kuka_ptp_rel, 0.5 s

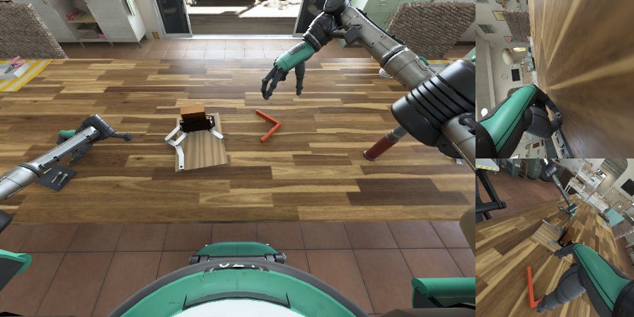R joints 89 24 -66 42 109 -96 -79, 596 -154 189, -11 1 -99, -18 98 3, 96, tips 15 -10 124, 23 103 125, 7 104 125, -10 40 66, -21 39 60. L joints 46 54 -52 68 6 -87 43, 476 605 12, -52 59 -61, -74 -67 -1, 1, tips 15 -35 123, 16 -59 124, 6 -44 70, -10 -41 62, -21 -39 57. Torso joints 230. Base. Head -1 49. Camera 137 -1 507, 54 -1 -84, -1 -100 0

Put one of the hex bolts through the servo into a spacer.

L: GRIP(4.5)
L: SET_thumb({thumb_x 0.1, thumb_y 5.4, thumb_z 1.7})
L: SET_index({index_x -1.2, index_y -6.3, index_z 2.4})
L: SET_middle({middle_x 0.1, middle_y -0.7, middle_z -0.5})
L: SET_ring({ring_x 0.1, ring_y -0.6, ring_z -0.2})
L: SET_little({little_x 0.0, little_y -1.0, little_z -1.2})
